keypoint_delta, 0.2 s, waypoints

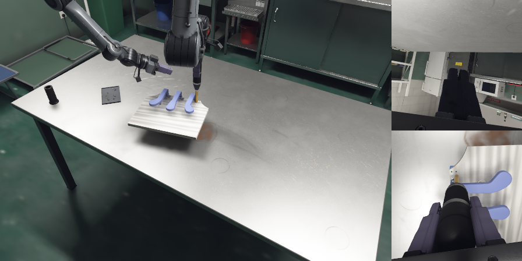R 11 650 1081, -2 100 0, -13 0 -99, 36. L -124 736 1231, 85 47 22, -25 0 97, 2. Base. Camera 900, 1 68 74, 100 -1 0

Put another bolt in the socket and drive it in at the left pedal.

R498504499498500465507500536 L500500500500500495498500504 B500500500
